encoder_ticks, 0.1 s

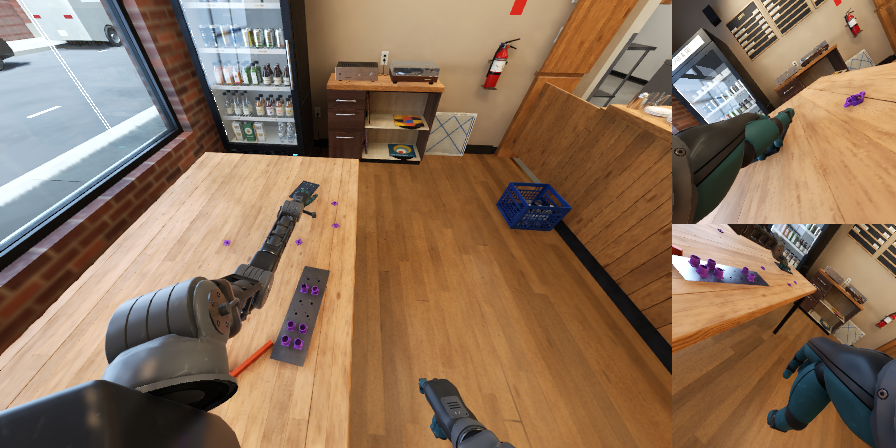R joints 77 27 -103 109 61 -41 16, 408 72 56, 4 -1 -100, 25 97 0, 33, tips 15 14 124, 15 80 125, 7 43 74, -10 40 66. L joints 6 33 53 57 0 -27 16, 340 909 -13, 16 38 -91, -36 -83 -42, 0, tips 65 -96 80, 23 -81 105, 5 -89 111, -13 -78 107. Torso joints 306. Base. Head 70 45. Camera 188 77 713, 24 66 -71, 94 -35 0
2925,2354,874,3289,2736,1586,2229,33,15,14,124,15,80,125,7,43,74,-10,40,66,2116,2426,2653,2692,2050,1741,2228,0,65,-96,80,23,-81,105,5,-89,111,-13,-78,107,306,0,0,2048,2842,2563

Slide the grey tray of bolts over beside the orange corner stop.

2925,2358,874,3294,2736,1585,2229,33,15,14,124,15,80,125,7,43,74,-10,40,66,2097,2400,2662,2727,2051,1727,2232,0,64,-96,79,23,-81,105,5,-83,111,-14,-79,106,305,0,0,2048,2841,2563
